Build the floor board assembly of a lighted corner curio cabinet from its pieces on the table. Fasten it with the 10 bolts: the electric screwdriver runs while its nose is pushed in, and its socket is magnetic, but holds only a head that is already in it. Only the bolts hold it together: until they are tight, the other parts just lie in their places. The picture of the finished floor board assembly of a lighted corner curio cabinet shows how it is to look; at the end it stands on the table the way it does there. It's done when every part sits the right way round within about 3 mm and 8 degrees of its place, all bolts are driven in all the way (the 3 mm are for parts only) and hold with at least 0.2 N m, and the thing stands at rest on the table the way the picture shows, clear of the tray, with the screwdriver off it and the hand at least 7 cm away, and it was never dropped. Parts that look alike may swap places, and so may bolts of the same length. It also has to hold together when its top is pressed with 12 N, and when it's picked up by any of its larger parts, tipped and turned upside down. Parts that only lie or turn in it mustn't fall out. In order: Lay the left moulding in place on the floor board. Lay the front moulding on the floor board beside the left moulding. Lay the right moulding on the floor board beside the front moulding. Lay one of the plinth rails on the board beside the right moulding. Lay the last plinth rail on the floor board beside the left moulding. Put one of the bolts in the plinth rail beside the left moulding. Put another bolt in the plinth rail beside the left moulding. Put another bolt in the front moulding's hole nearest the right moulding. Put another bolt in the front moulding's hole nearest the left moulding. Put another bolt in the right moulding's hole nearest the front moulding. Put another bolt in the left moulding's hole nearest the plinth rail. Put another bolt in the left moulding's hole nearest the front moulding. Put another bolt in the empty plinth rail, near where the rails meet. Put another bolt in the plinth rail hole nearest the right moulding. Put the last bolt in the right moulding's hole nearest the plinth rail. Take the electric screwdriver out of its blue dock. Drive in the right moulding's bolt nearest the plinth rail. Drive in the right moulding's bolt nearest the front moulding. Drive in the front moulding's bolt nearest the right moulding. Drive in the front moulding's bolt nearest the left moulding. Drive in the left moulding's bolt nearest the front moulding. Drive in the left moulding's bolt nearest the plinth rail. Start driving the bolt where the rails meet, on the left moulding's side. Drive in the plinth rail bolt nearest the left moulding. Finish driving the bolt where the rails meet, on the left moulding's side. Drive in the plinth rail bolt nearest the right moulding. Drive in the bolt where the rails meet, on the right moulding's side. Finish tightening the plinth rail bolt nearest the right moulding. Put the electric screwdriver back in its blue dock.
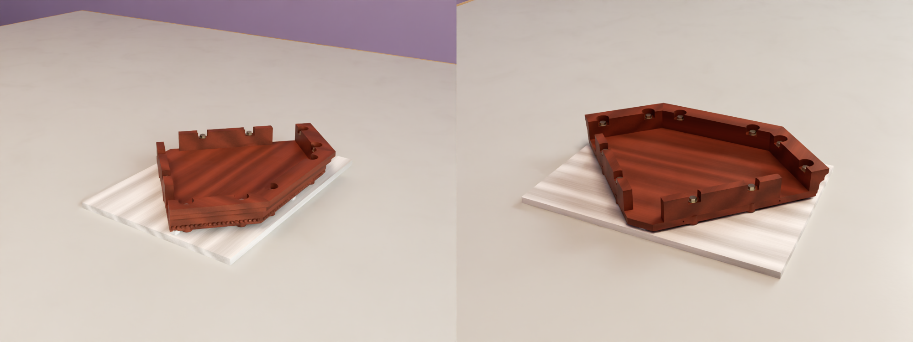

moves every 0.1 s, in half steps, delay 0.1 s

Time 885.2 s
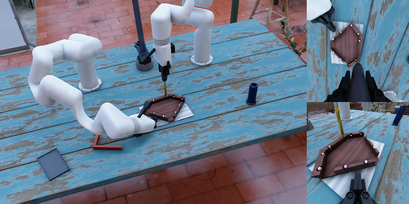C541 R479770521556552565576500435000e364694535 L494727559501600500457501590033e548635646

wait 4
L502500501
L506502502
L509504504
L509506504
L507506503
L506506502
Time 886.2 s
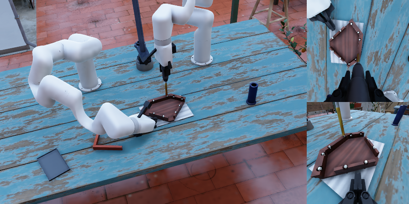C541 R479770521556552565576500435000e364694535 L495728560501600500457501590033e548635647

hold
L500500500
hold
hold
hold
hold
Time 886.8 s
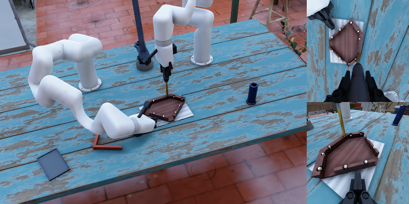C541 R479770521556552565576500435000e364694535 L496729560501600500457501590033e549635647

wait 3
L500500500
L500502500
L502504501
L502506501
L504508502
L502508501
L501508503
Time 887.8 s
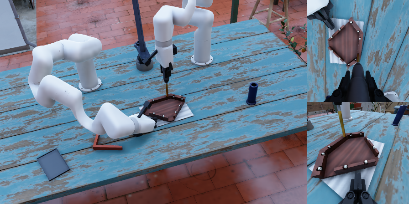C541 R479770521556552565576500435000e364694535 L496730560501600499457501590033e549635647

L501510503
L503510503
L503510503
L503510503501500498500
hold
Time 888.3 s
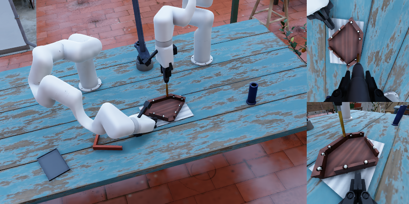C541 R479770521556552565576500435000e364694535 L496731561500600499457501590033e549635647

hold
hold
hold
hold
L503508503
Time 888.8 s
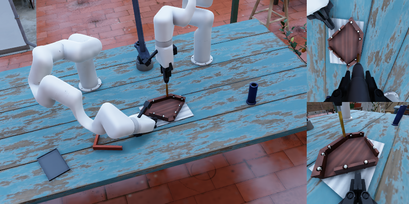C541 R479770521556552565576500435000e364694535 L496731561500600499457501590033e549635647

hold
hold
hold
hold
L503510503
